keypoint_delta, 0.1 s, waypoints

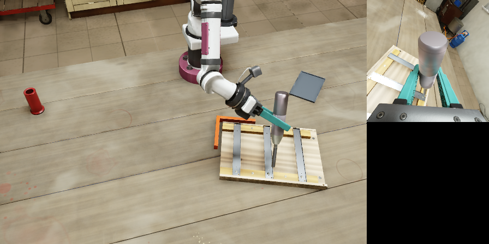R 275 737 663, 84 51 -18, 8 -44 -89, 36. Camera 1668, 0 74 67, 100 0 0

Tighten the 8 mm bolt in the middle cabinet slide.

R451530488529428475519461538
